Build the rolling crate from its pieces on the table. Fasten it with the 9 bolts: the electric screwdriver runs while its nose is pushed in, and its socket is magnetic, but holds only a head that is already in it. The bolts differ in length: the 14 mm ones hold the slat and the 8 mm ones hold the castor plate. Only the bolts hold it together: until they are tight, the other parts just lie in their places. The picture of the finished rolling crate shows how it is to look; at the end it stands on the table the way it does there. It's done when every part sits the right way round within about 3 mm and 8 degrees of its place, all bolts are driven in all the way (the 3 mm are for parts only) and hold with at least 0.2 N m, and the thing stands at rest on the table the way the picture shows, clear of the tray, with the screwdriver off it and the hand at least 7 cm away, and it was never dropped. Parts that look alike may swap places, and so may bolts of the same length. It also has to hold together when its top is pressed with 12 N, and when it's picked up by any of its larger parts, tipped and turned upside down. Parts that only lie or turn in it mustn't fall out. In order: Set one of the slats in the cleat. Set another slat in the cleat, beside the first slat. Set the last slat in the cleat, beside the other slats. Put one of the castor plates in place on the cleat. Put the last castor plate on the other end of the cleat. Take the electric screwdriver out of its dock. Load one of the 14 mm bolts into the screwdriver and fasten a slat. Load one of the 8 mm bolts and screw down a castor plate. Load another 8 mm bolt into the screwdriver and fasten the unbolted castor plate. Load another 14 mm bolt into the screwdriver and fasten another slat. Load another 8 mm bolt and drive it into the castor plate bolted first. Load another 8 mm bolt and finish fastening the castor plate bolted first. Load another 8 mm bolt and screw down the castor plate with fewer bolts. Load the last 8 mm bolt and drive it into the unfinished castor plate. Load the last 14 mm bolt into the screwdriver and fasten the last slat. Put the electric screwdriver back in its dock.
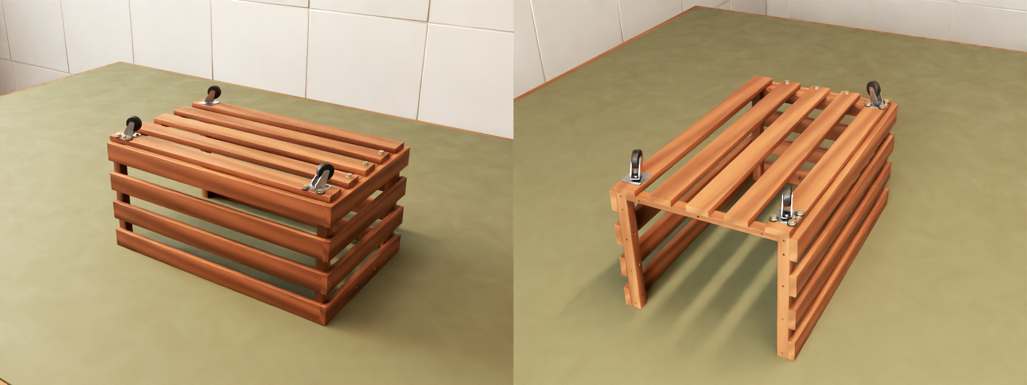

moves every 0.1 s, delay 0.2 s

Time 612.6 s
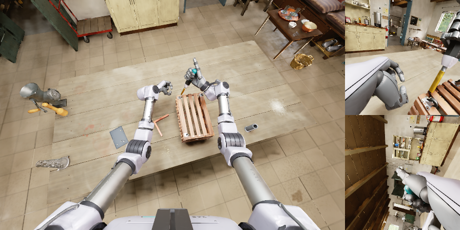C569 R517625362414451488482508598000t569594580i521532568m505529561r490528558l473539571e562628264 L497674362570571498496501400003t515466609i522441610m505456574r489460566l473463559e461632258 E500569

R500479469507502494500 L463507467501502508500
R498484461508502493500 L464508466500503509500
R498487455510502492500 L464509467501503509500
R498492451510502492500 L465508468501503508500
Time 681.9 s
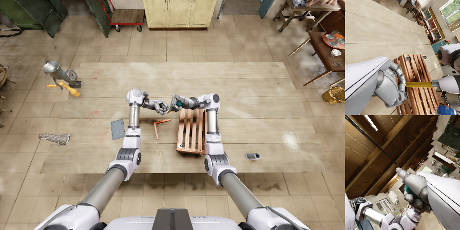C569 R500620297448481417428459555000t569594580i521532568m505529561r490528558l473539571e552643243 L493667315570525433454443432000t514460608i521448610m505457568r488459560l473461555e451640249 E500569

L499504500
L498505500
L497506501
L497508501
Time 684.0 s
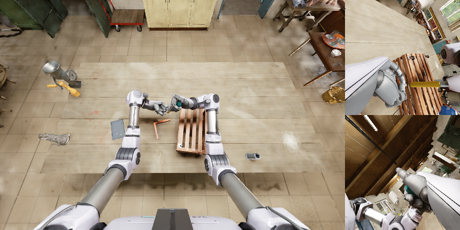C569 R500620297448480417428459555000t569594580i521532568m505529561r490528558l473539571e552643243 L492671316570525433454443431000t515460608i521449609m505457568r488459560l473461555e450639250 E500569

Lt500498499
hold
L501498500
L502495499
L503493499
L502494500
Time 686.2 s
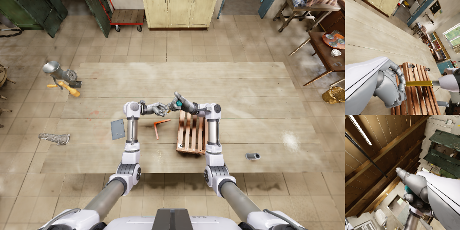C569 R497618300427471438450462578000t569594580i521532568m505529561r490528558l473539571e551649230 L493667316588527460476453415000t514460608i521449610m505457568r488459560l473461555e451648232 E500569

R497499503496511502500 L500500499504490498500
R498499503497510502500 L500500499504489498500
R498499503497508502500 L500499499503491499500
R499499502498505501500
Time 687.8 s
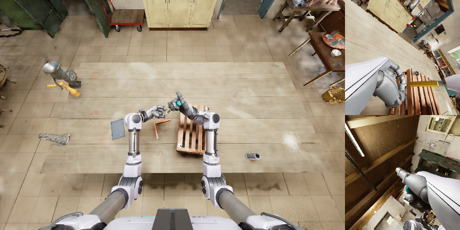C569 R495618303416463460471467590000t569594580i521532568m505529561r490528558l473539571e548651220 L492671316595526484495460408000t514460608i521449609m505457568r488459560l473461555e453651219 E500569

L500500500
Li500502499
hold
hold
hold
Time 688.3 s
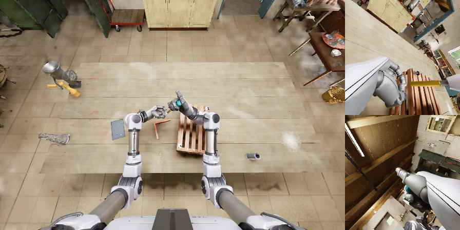C569 R495617303416463460471467590000t569594580i521532568m505529561r490528558l473539571e548651220 L492671316595526484495460408000t514460608i521449609m505457568r488459560l473461555e453651219 E500569

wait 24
R500498500 L500502501
R501495499 L499505501
R504491498501501499500 L496508501
R509488497501502497500 L491511501500500502500
R516490495501505493500 L483513499501500505500
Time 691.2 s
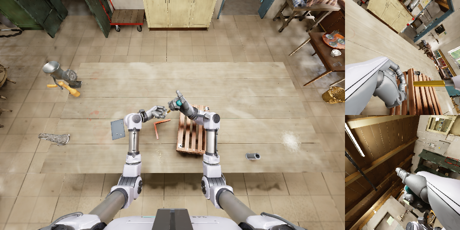C569 R495616303416464460471467590000t569594580i521532568m505529561r490528558l473539571e548651219 L492672316595526484495460408000t514460608i521449609m505457568r488459560l473461555e453651219 E500569

R525496494502510489500 L473512497502499508500
R532504492503514486500 L463511493502498512500
R535510491504515483500 L455509492503498515500
R530511492503513485500 L452509492503498517500
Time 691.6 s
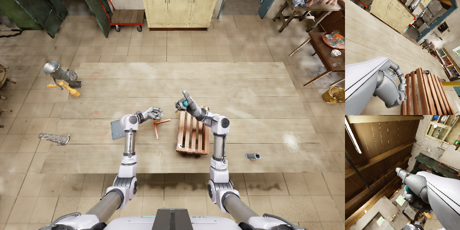C569 R504614301408475469477468592000t569594580i521532568m505529561r490528558l473539571e555652215 L483678316593535485499462408000t514460608i521449609m505457568r488459560l473461555e447651218 E500569

R522510494502510489500 L449509493503498518500
R512506497502506494500 L448511493503498517500
R505502499 L448512493503498517500t500498499
L450514492503497517500
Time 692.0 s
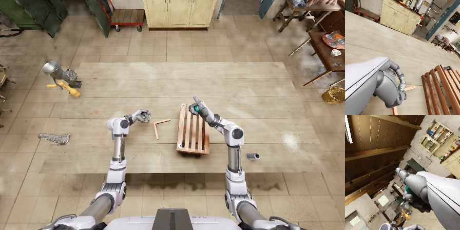C569 R515619299401495485487468594000t569594580i521532568m505529561r490528558l473539571e573651205 L461682312582557490511467406000t514460608i521449609m505457568r488459560l473461555e435652213 E500569

L453516492504497517500
R499500500500500499500 L455517492503498516500
L455518492503498516500
L453519492503498517500
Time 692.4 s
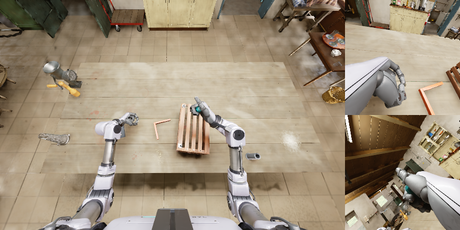C569 R516619299401495486488468594000t569594580i521532568m505529561r490528558l473539571e575651204 L439689309565576496522476405000t514460608i521449609m505457568r488459560l473461555e423650207 E500569

L455520492503498516500t501498499
L454521493503498516500
L454523492503497516500
L458524492503497515500
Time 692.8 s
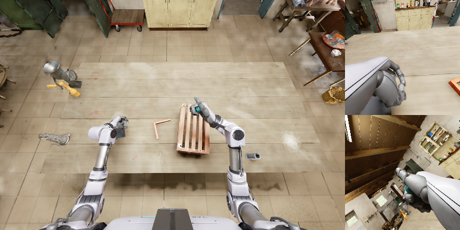C569 R516619299401496486488468594000t569594580i521532568m505529561r490528558l473539571e574651204 L418698306545589501529486405000t514460608i521449609m505457568r488459560l473461555e414647202 E500569

L462525492503498515500
L470524494503499512500
L479523496502499508500
L489518498501499505500
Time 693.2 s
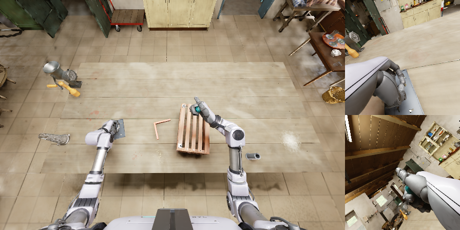C569 R515619299401496486488468594000t569594580i521532568m505529561r490528558l473539571e574651204 L400708303525597506533497406000t514460608i521449609m505457568r488459560l473461555e410645198 E500569

L496514499
L500509499
L500505500
hold
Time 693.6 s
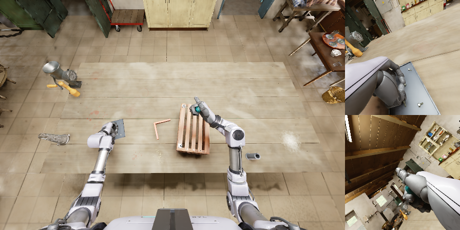C569 R515619299401496486488468594000t569594580i521532568m505529561r490528558l473539571e574651204 L395716302520598507534500406000t514460608i521449609m505457568r488459560l473461555e412646199 E500569

L500501500
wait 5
Lt501499500i500501500
Lt500499500i500501500
Lt500501500i500499500
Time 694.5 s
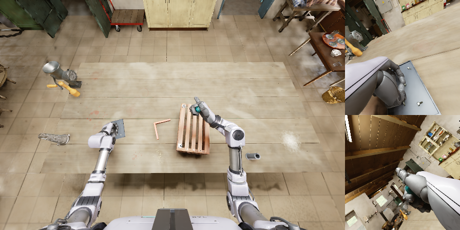C569 R515619299401496486488468594000t569594580i521532568m505529561r490528558l473539571e574651204 L395717302519598507534500406000t514460608i521449609m505457568r488459560l473461555e413646200 E500569

hold
Lt500502500i500498500
Lt500502500i500498500
Lt501505500i501494500m500500503r500501503l500501502
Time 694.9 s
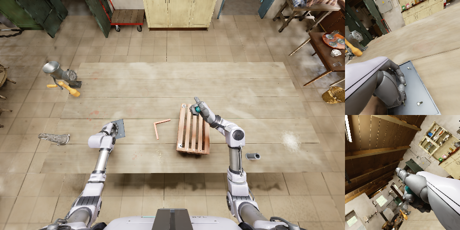C569 R515619299401496486488468594000t569594580i521532568m505529561r490528558l473539571e574651204 L395717302519598507534500406000t514460608i521449609m505457568r488459560l473461555e413646200 E500569

Lt501504500m500500504r500501504l500501503
Lt501502500m500500505r500501504l500501504
Lr500500503
Lm500500502l500500502
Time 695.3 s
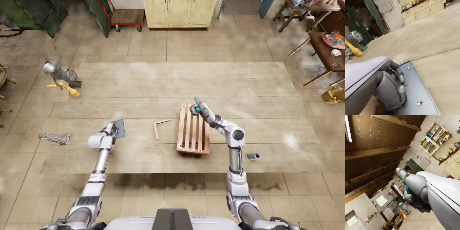C569 R515619299401496486488468594000t569594580i521532568m505529561r490528558l473539571e574651204 L395717302519598507534500406000t514464608i522444609m505457571r489460563l473462556e413646200 E500569

hold
Lr500500501
hold
L500498500
L500496501
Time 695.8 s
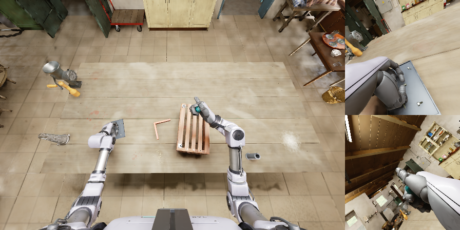C569 R515619299401496486488468594000t569594580i521532568m505529561r490528558l473539571e574651204 L395717302519598507534500406000t515465608i522442609m505457574r489460566l473462559e413646200 E500569

L499493500
L497490499
L493488498
L489485497
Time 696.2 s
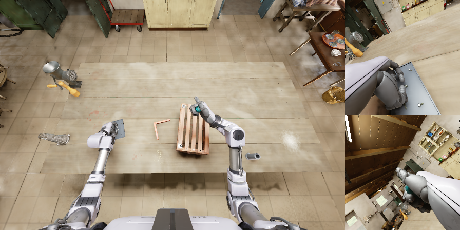C569 R515619299401496486488468594000t569594580i521532568m505529561r490528558l473539571e574651204 L395714302519598507534500406000t515465608i522442609m505457574r489460566l473462559e412646199 E500569

L486485496
L486489494
L491493496
L496497498
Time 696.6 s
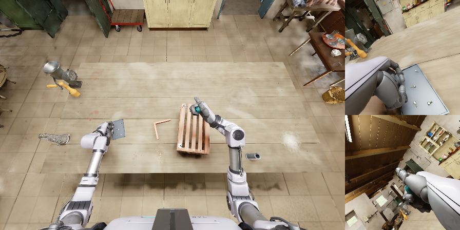C569 R515619299401496486488468594000t569594580i521532568m505529561r490528558l473539571e574651204 L390708300519598507534500406000t515465608i522442609m505457574r489460566l473462559e406643196 E500569

hold
hold
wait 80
L501500501500502500500
L502500502500504500500
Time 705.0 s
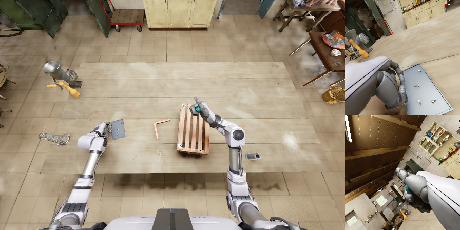C569 R515619299401496486488468594000t569594580i521532568m505529561r490528558l473539571e574651204 L388707299519598507534500406000t515465608i522442609m505457574r489460566l473462559e403641195 E500569

L505501503500509500500
L507502504500514500500
L508503504500517500500
L507505505500518500500
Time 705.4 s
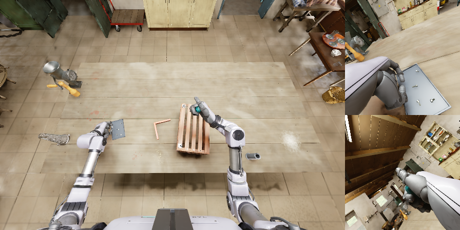C569 R515619299401496486488468594000t569594580i521532568m505529561r490528558l473539571e574651204 L390708300520598505525500403000t515465608i522442609m505457574r489460566l473462559e402641196 E500569

L505506505500515500500
L501506505500511500500
L498505503500506500500
L496503501
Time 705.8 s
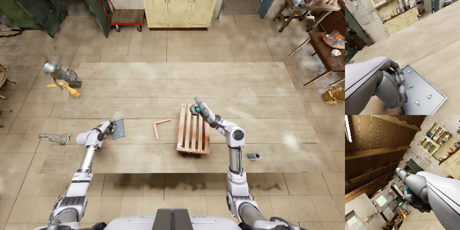C569 R515619299401496486488468594000t569594580i521532568m505529561r490528558l473539571e574651204 L393710302520598500501500400000t515465608i522442609m505457574r489460566l473462559e400640201 E500569

L497502500
hold
hold
hold
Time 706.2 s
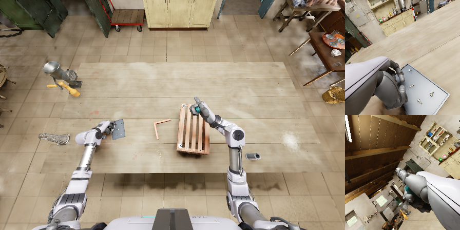C569 R515619299401496486488468594000t569594580i521532568m505529561r490528558l473539571e574651204 L391711302520598500498500400000t515465608i522442609m505457574r489460566l473462559e400640203 E500569

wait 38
L501501500500501499500
L503503500
L504505500
L505505500
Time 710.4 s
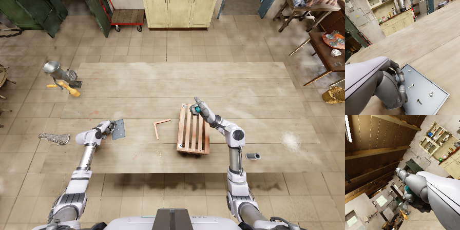C569 R515619299401496486488468594000t569594580i521532568m505529561r490528558l473539571e574651204 L392711302521598500497500400000t515465608i522442609m505457574r489460566l473462559e400640204 E500569

L504504500500501500500
L503504500
L503505499
L503506499
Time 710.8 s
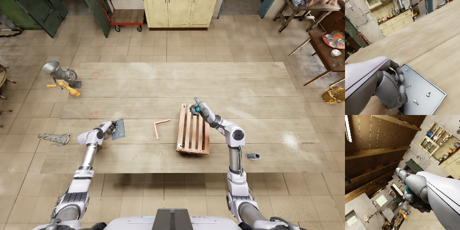C569 R515619299401496486488468594000t569594580i521532568m505529561r490528558l473539571e574651204 L393713302521598499496500400000t515465608i522442609m505457574r489460566l473462559e401641204 E500569

L502506500
L501505501
L500504500
L500503499
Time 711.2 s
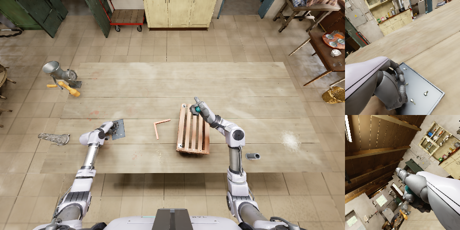C569 R515619299401496486488468594000t569594580i521532568m505529561r490528558l473539571e574651204 L394716302521598499496500400000t515465608i522442609m505457574r489460566l473462559e403642205 E500569

hold
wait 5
L500501501
L500502501
hold
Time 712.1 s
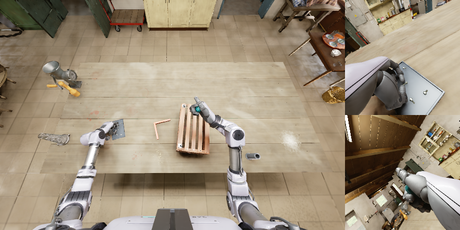C569 R515619299401496486488468594000t569594580i521532568m505529561r490528558l473539571e574651204 L394717302521598499496500400000t515465608i522442609m505457574r489460566l473462559e404642205 E500569

Lt501501501
L501501500
hold
Lt500497501i500503500
Lt500496501i500505500
hold
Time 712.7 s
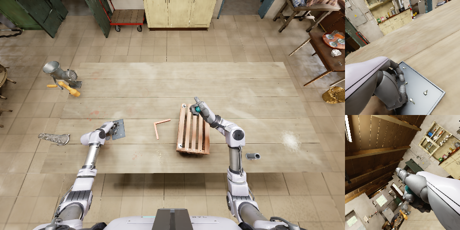C569 R515619299401496486488468594000t569594580i521532568m505529561r490528558l473539571e574651204 L395717302521598499496500400000t516465608i522442609m505457574r489460566l473462559e404642206 E500569

Lt500497501i500505500
Lt500497501i500504500
L500501500
L500501500t500500499i500502498r500500499l500500499
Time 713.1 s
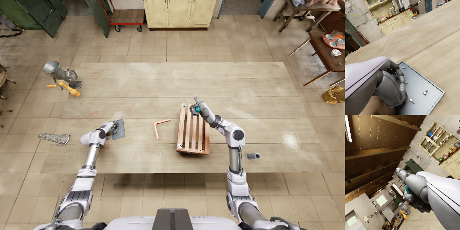C569 R515619299401496486488468594000t569594580i521532568m505529561r490528558l473539571e574651204 L395717302521598499496500400000t516460608i521448610m505457574r489460566l473462559e404642205 E500569

Lm500500498r500500497l500500498
L500501500m500500497
Li500501499m500500497r500500497l500500498
Lt500499500m500500497r500499498l500499498
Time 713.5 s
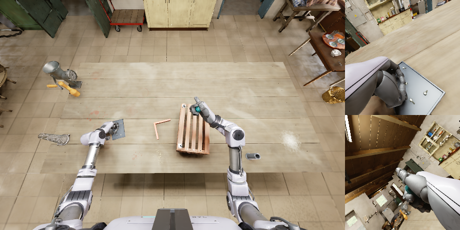C569 R515619299401496486488468594000t569594580i521532568m505529561r490528558l473539571e574651204 L395717302521598499496500400000t516461608i521449609m505457573r489460564l473462558e404642205 E500569

hold
hold
L500501500r500500499
hold
hold
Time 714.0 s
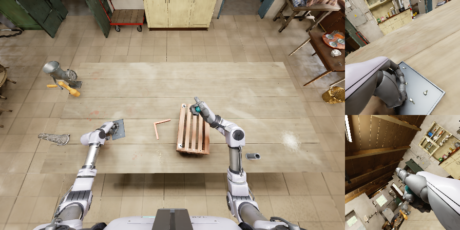C569 R515619299401496486488468594000t569594580i521532568m505529561r490528558l473539571e574651204 L394717302521598499496500400000t516461608i521449609m505457569r489459562l473461556e404642206 E500569

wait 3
Ll500500499
Lt500499500m500500499
L500500500i500502499
L501498500
L500496500t500498499r500500499
L500494501m500500499
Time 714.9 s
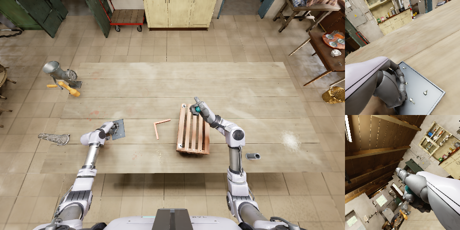C569 R515619299401496486488468594000t569594580i521532568m505529561r490528558l473539571e574651204 L394717302521598499496500400000t516461608i521449609m505457569r489459561l473461555e404642206 E500569

L500492501
L500490501
L500489500
L500488500
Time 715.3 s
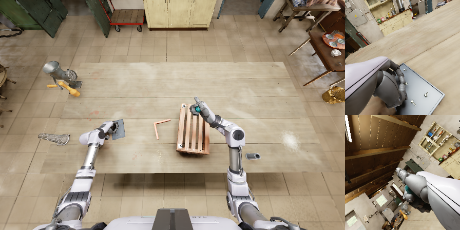C569 R515619299401496486488468594000t569594580i521532568m505529561r490528558l473539571e574651204 L395714302521598499496500400000t516461608i521449609m505457568r488459560l473462555e403642205 E500569

L501491500
hold
hold
hold
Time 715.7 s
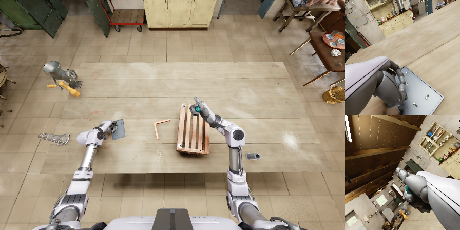C569 R515619299401496486488468594000t569594580i521532568m505529561r490528558l473539571e574651204 L395710302521598499496500400000t516461608i521449609m505457568r488459560l473462555e401640203 E500569

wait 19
Lt501498499
hold
hold
hold
hold
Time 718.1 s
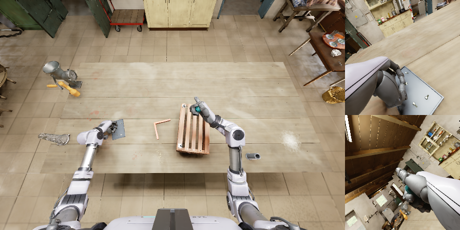C569 R515619299401496486488468594000t569594580i521532568m505529561r490528558l473539571e574651204 L395710302521598499496500400000t516461608i521449609m505457568r488459560l473462555e401640203 E500569

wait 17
L502498501
R499500499501498500500 L507494502499501499500
R497499497503496500500 L514490503499502497500
R495499495505493500500 L524484506498503495500
R493499492507491500500 L533478508497504493500
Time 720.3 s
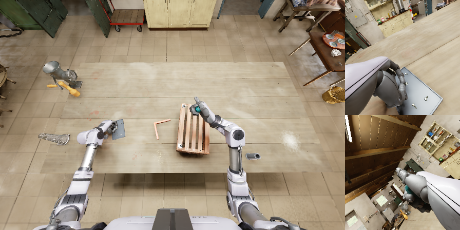C569 R515620298401495485487467594000t569594580i521532568m505529561r490528558l473539571e574651204 L396709303522598499496500400000t516461608i521449609m505457568r488459560l473462555e401640203 E500569

R492500491508489501500 L539475510497504491500
R491500490509488501500 L541473511496505490500
R490501490509488501500 L544473512496505490500
R490501490510488501500 L545473513496505490500
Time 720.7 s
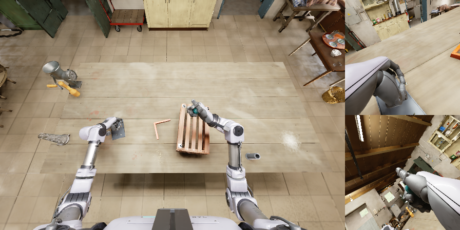C569 R512620295404496472476459588000t569594580i521532568m505529561r490528558l473539571e573651208 L409701305531595494491497400000t516461608i521449609m505457568r488459560l473462555e404642205 E500569

R490502490510487501500 L545475512496505490500
R491502491509487501500 L545476512496505490500
R490503491509488501500 L545477511496505489500
R490504490509488501500 L547478511496505489500
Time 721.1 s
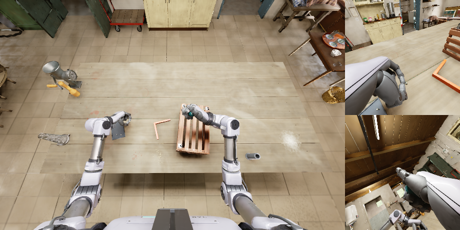C569 R508621289411498455463447576000t569594580i521532568m505529561r490528558l473539571e568651214 L429689310543589486483493402000t516461608i521449609m505457568r488459560l473462555e412645212 E500569

R490504490509488501500 L546480511496505490500
R490504491509487501500 L547480512496506489500
R491504491509488501500 L546482511496506489500
R491504491509489501500 L546483512496505489500
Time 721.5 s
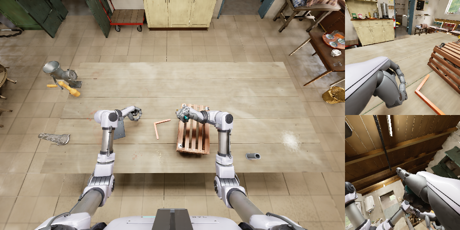C569 R504623284420502440452437561000t569594580i521532568m505529561r490528558l473539571e561651220 L450680314555581478475491404000t516461608i521449609m505457568r488459560l473462555e424648222 E500569

R493504492508490501500 L548485512496505489500
R494503495506493501500 L549486512496505490500
R497501498504496500500 L547486511496505490500
R499500499 L542486508497504491500
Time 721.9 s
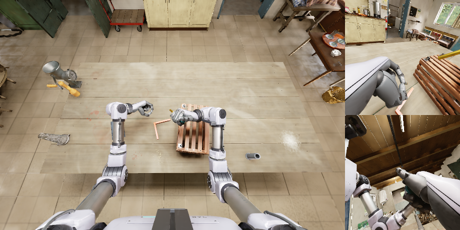C569 R501625280431507428445430545000t569594580i521532568m505529561r490528558l473539571e554650225 L470672319565569468465490407000t516461608i521449609m505457568r488459560l473462555e437648232 E500569

L533486503498503493500
R500500499501500500500 L525486498499502495500
L514489494
L507491493
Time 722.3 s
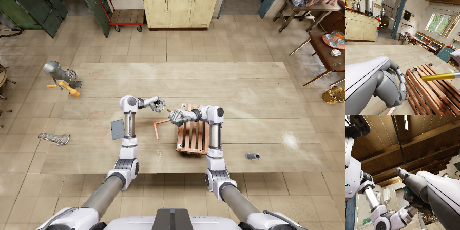C569 R500625279434509426444429541000t569594580i521532568m505529561r490528558l473539571e552650227 L488665322571559461458490410000t516461608i521449609m505457568r488459560l473462555e450645239 E500569

R500499500 L502494495
L501496498
hold
hold
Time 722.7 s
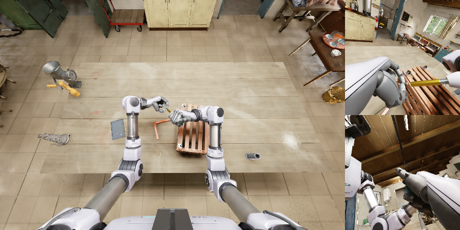C569 R500625279434509426444428541000t569594580i521532568m505529561r490528558l473539571e552650227 L492662320572557460457491410000t516461608i521449609m505457568r488459560l473462555e453646237 E500569

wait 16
L500500499
L501499497
L501498496
L501497497
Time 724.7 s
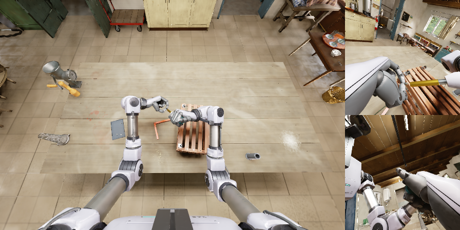C569 R500625279434509426444428541000t569594580i521532568m505529561r490528558l473539571e552650226 L492661319572557460457491410000t516461608i521449609m505457568r488459560l473462555e453646237 E500569

L501498498
L501498499
L501499499
L500499499
